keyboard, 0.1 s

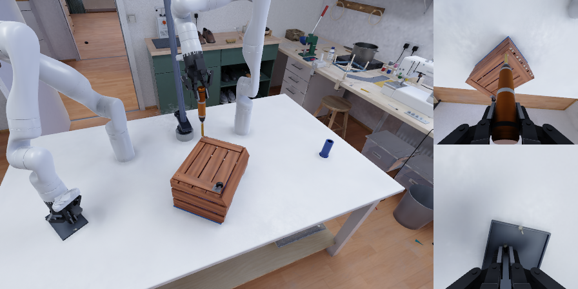R -532 779 480, 0 100 -1, -43 0 -90, 8. L -49 414 800, 23 88 -42, 88 0 48, 31. Camera 807, 2 64 77, 100 -3 0

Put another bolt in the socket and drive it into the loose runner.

L> a1 f1 x30
